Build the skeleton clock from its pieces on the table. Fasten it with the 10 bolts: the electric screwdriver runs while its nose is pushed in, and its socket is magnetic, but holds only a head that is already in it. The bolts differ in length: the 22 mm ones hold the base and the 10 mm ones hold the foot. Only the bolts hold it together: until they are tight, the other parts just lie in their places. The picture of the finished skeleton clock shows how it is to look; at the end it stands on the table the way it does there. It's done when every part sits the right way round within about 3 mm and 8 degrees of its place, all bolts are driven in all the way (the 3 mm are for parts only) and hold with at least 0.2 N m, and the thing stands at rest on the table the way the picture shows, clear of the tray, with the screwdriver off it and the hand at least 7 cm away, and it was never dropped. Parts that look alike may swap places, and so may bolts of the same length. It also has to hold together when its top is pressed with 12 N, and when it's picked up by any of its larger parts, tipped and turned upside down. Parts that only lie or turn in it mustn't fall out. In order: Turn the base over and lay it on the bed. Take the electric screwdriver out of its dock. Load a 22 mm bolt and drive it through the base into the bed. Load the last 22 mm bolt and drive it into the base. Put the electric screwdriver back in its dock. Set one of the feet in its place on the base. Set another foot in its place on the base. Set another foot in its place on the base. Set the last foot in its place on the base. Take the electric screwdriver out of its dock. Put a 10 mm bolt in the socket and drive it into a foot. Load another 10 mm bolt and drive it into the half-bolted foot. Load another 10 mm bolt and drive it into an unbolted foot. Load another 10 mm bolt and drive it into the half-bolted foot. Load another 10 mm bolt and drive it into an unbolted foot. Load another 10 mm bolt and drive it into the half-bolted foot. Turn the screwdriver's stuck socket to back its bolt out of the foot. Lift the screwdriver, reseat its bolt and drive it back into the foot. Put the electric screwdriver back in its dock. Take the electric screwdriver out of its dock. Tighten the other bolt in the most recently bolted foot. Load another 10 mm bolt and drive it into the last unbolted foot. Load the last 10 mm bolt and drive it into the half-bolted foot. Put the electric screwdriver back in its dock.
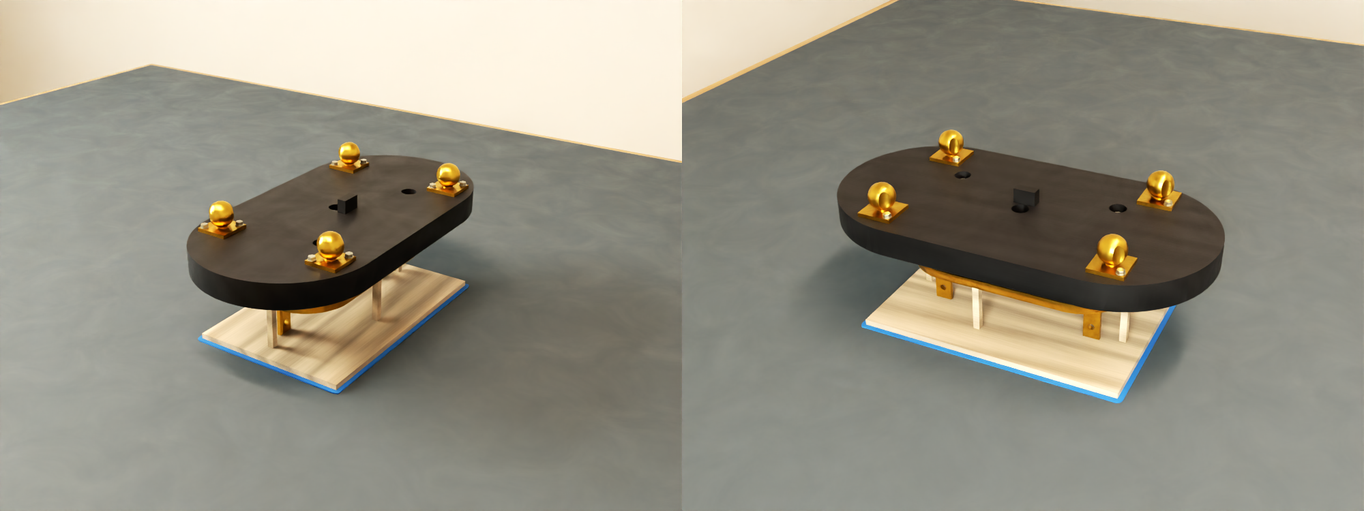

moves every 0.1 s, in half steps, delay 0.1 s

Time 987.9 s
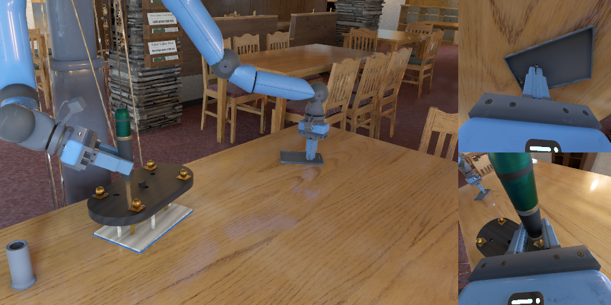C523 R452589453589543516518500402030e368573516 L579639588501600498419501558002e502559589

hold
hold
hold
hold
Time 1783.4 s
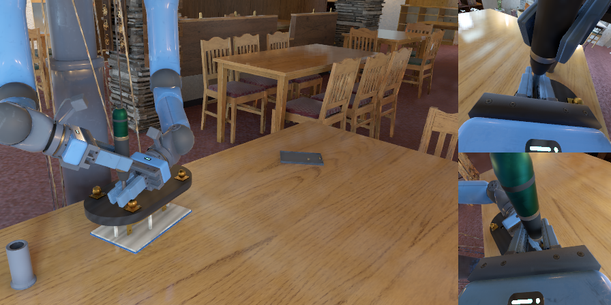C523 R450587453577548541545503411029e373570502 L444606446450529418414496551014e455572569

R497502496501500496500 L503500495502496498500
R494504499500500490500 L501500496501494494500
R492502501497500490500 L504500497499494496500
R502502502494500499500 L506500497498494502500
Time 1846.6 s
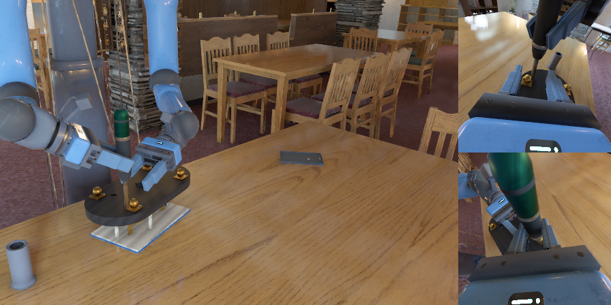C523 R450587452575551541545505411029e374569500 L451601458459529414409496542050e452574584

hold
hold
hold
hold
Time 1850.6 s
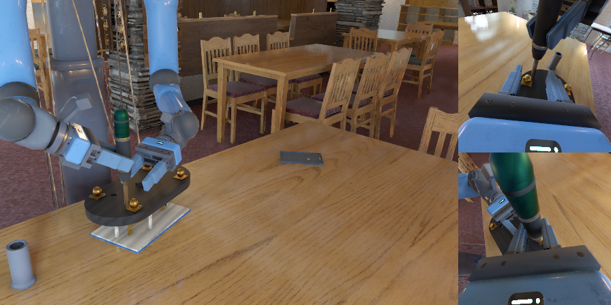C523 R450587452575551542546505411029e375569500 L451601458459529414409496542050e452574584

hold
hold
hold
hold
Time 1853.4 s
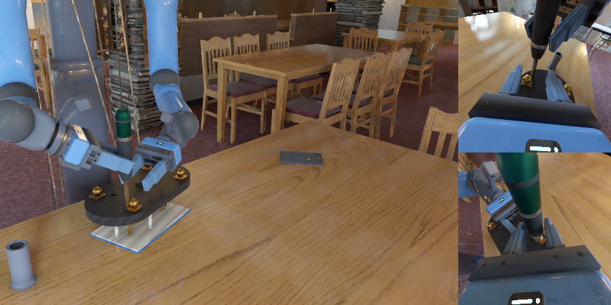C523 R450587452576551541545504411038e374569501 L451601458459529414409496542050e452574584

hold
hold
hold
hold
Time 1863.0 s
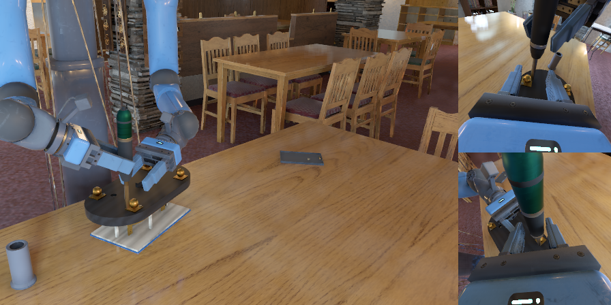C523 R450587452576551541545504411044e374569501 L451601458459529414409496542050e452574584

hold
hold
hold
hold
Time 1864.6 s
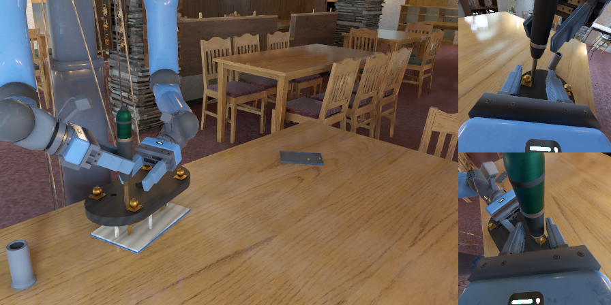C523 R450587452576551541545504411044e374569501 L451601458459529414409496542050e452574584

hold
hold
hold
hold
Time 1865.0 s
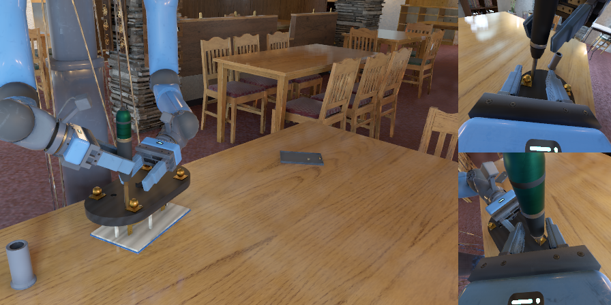C523 R450587452576551541545504411044e374569501 L451601458459529414409496542050e452574584

hold
hold
hold
hold
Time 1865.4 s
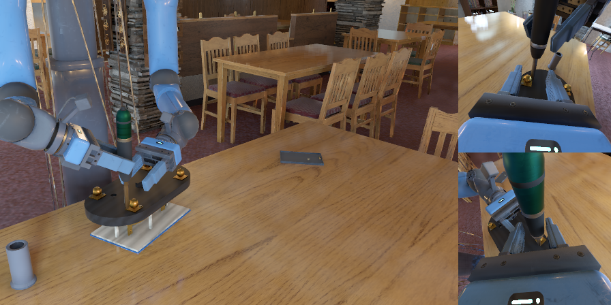C523 R450587452576551541545504411044e374569501 L451601458459529414409496542050e452574584

hold
hold
hold
hold
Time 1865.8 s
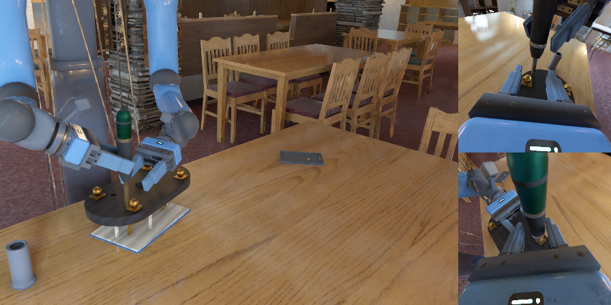C523 R450587452576551541545504411044e374569501 L451601458459529414409496542050e452574584

hold
hold
hold
hold
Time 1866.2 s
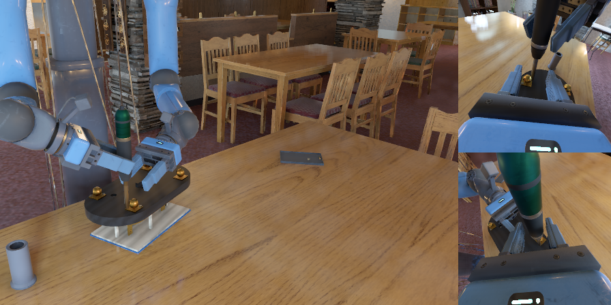C523 R450587452576551541545504411044e374569501 L451601458459529414409496542050e452574584

hold
hold
hold
hold
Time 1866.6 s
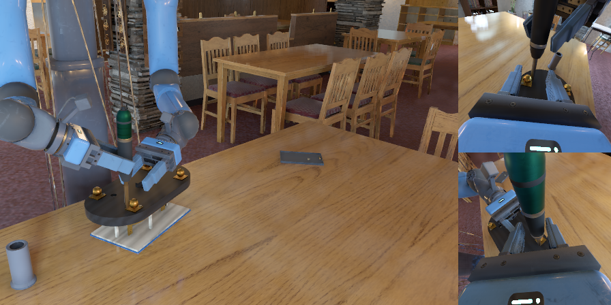C523 R450587452576551541545504411044e374569501 L451601458459529414409496542050e452574584

hold
hold
hold
hold
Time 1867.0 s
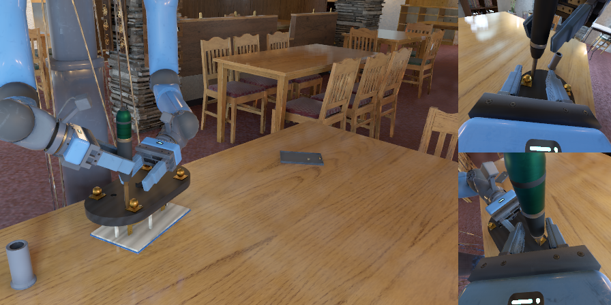C523 R450587452576551541545504411044e374569501 L451601458459529414409496542050e452574584

hold
hold
hold
hold
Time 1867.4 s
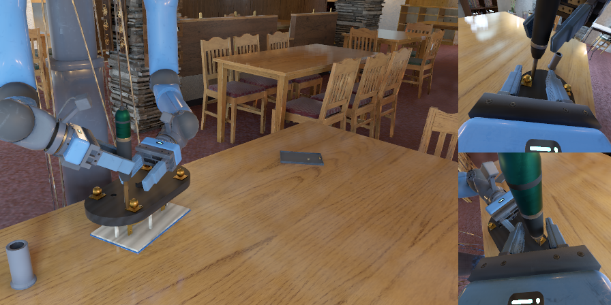C523 R450587452576551541545504411044e374569501 L451601458459529414409496542050e452574584

hold
hold
hold
hold
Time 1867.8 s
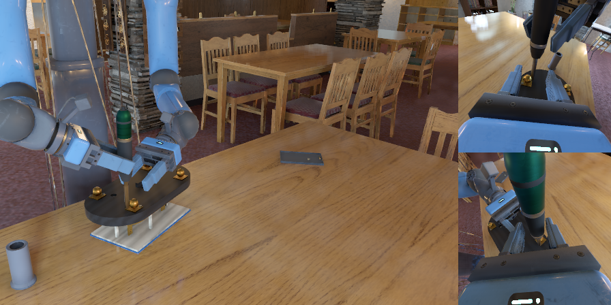C523 R450587452576551541545504411044e374569501 L451601458459529414409496542050e452574584

hold
hold
hold
hold
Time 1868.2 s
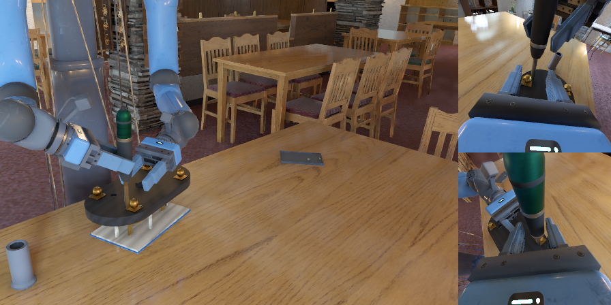C523 R450587452576551541545504411044e374569501 L451601458459529414409496542050e452574584

hold
hold
hold
hold
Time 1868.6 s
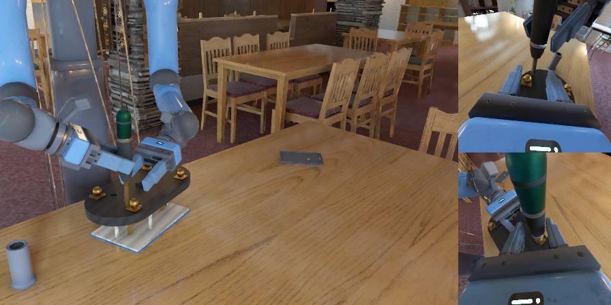C523 R450587452576551541545504411044e374569501 L451601458459529414409496542050e452574584

hold
hold
hold
hold
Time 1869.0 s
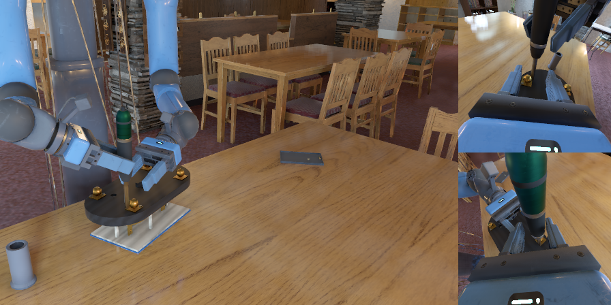C523 R450587452576551541545504411044e374569501 L451601458459529414409496542050e452574584

hold
hold
hold
hold
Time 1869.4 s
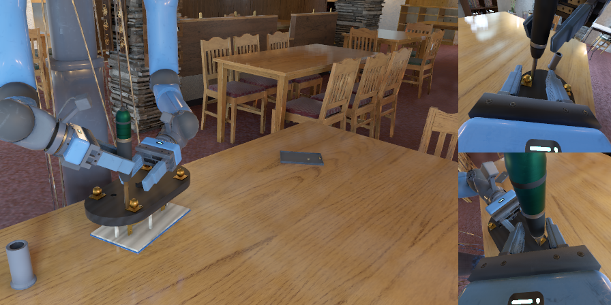C523 R450587452576551541545504411044e374569501 L451601458459529414409496542050e452574584

hold
hold
hold
hold
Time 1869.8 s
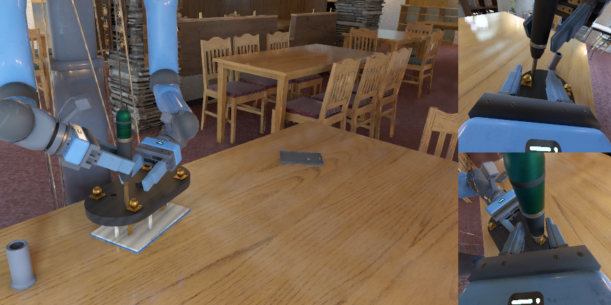C523 R450587452576551541545504411044e374569501 L451601458459529414409496542050e452574584

hold
hold
hold
hold
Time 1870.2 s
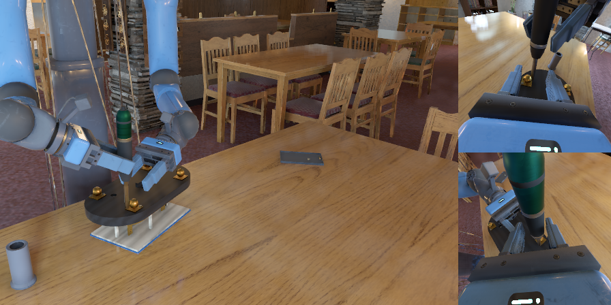C523 R450587452576551541545504411044e374569501 L451601458459529414409496542050e452574584

hold
hold
hold
hold
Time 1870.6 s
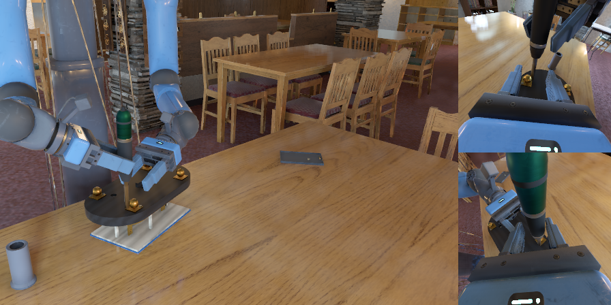C523 R450587452576551541545504411044e374569501 L451601458459529414409496542050e452574584

hold
hold
hold
hold
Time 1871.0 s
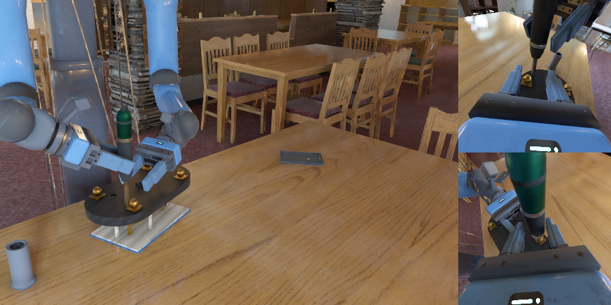C523 R450587452576551541545504411044e374569501 L451601458459529414409496542050e452574584

hold
hold
hold
hold
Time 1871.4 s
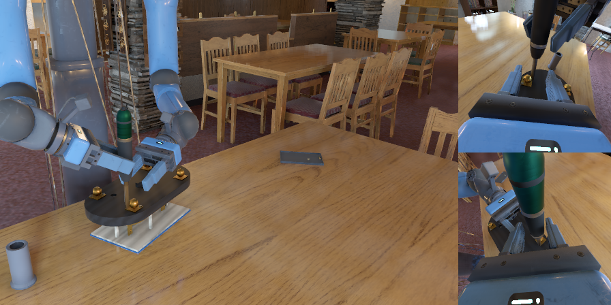C523 R450587452576551541545504411044e374569501 L451601458459529414409496542050e452574584

hold
hold
hold
hold
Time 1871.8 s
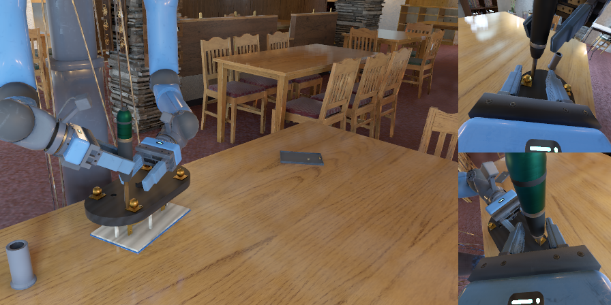C523 R450587452576551541545504411044e374569501 L451601458459529414409496542050e452574584

hold
hold
hold
hold
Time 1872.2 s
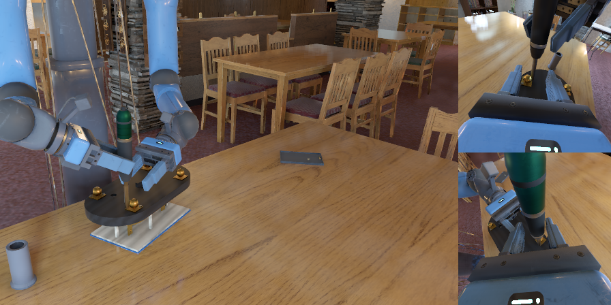C523 R450587452576551541545504411044e374569501 L451601458459529414409496542050e452574584

hold
hold
hold
hold
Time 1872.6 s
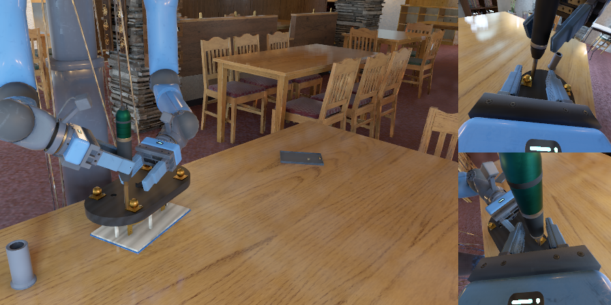C523 R450587452576551541545504411044e374569501 L451601458459529414409496542050e452574584

hold
hold
hold
hold
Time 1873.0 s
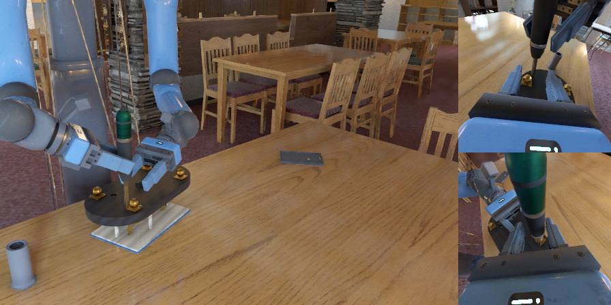C523 R450587452576551541545504411044e374569501 L451601458459529414409496542050e452574584

hold
hold
hold
hold
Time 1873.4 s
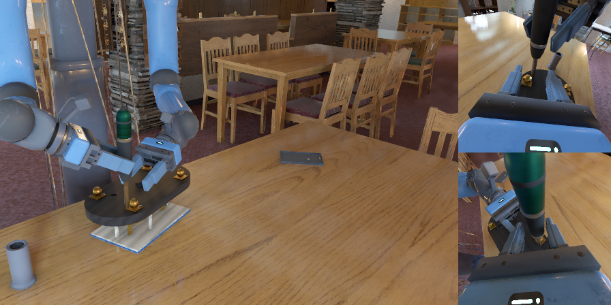C523 R450587452576551541545504411044e374569501 L451601458459529414409496542050e452574584

hold
hold
hold
hold
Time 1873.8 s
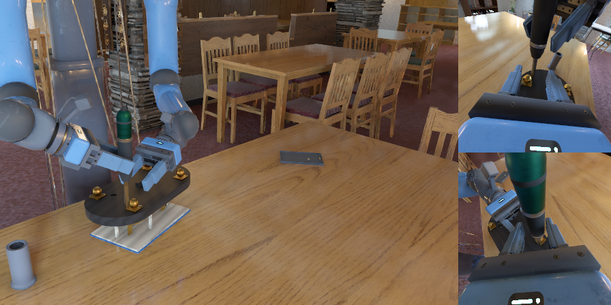C523 R450587452576551541545504411044e374569501 L451601458459529414409496542050e452574584

hold
hold
hold
hold
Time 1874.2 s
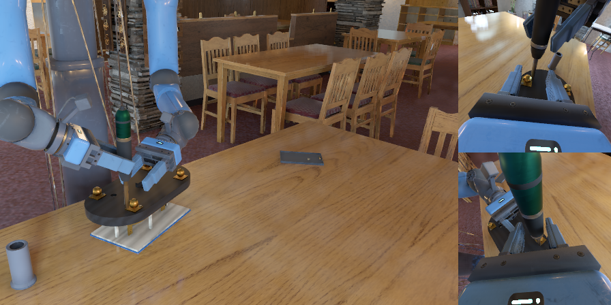C523 R450587452576551541545504411044e374569501 L451601458459529414409496542050e452574584

hold
hold
hold
hold
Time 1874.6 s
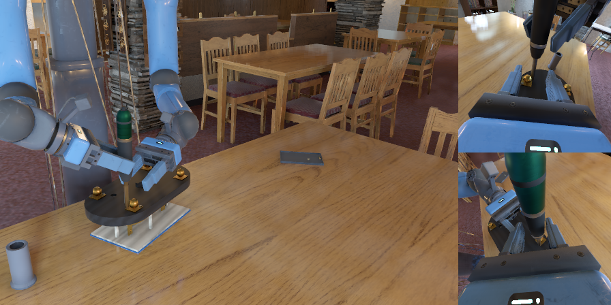C523 R450587452576551541545504411044e374569501 L451601458459529414409496542050e452574584

hold
hold
hold
hold
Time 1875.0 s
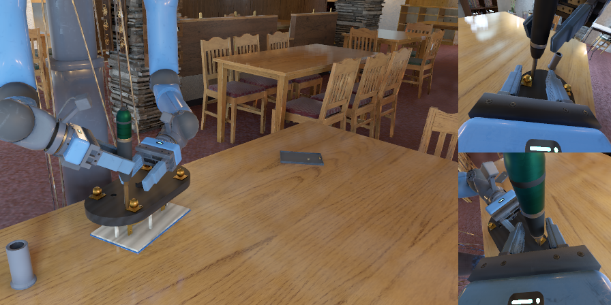C523 R450587452576551541545504411044e374569501 L451601458459529414409496542050e452574584

hold
hold
hold
hold
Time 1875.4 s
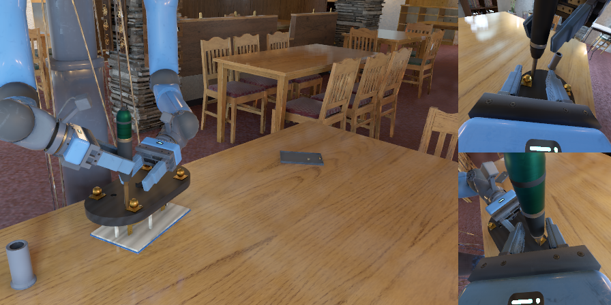C523 R450587452576551541545504411044e374569501 L451601458459529414409496542050e452574584

hold
hold
hold
hold
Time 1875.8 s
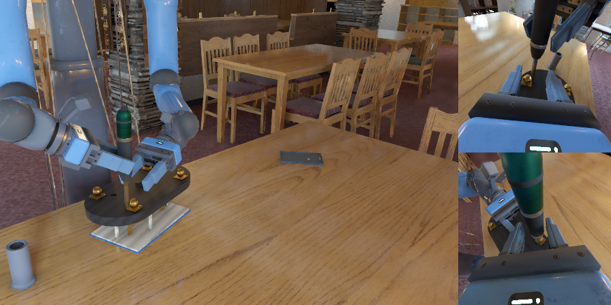C523 R450587452576551541545504411044e374569501 L451601458459529414409496542050e452574584

hold
hold
hold
hold
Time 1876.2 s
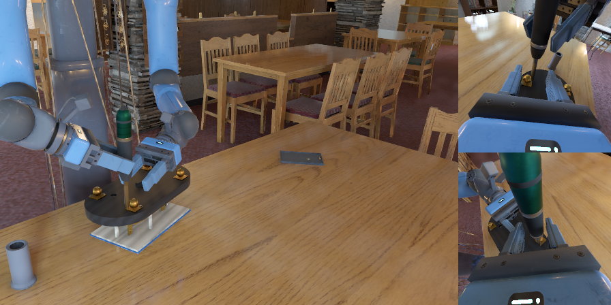C523 R450587452576551541545504411044e374569501 L451601458459529414409496542050e452574584

hold
hold
hold
hold
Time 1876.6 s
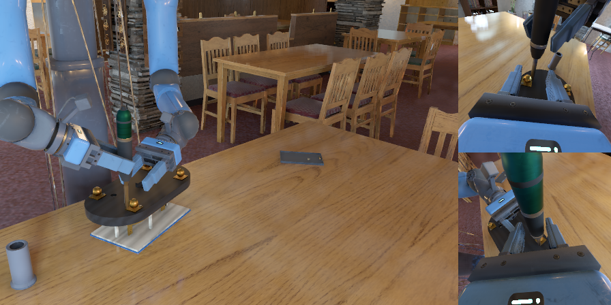C523 R450587452576551541545504411044e374569501 L451601458459529414409496542050e452574584

hold
hold
hold
hold
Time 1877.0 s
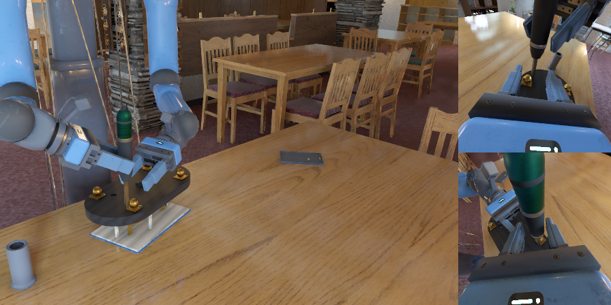C523 R450587452576551541545504411044e374569501 L451601458459529414409496542050e452574584

hold
hold
hold
hold
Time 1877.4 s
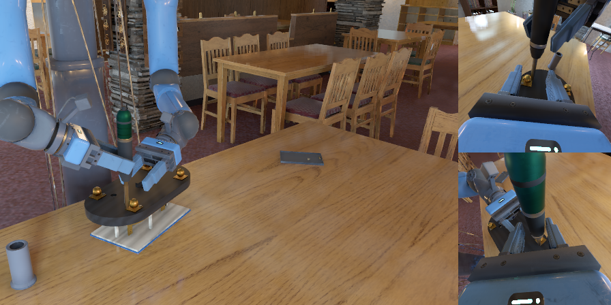C523 R450587452576551541545504411044e374569501 L451601458459529414409496542050e452574584

hold
hold
hold
hold
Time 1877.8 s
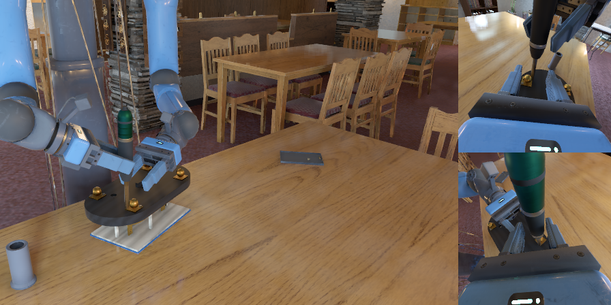C523 R450587452576551541545504411044e374569501 L451601458459529414409496542050e452574584

hold
hold
hold
hold
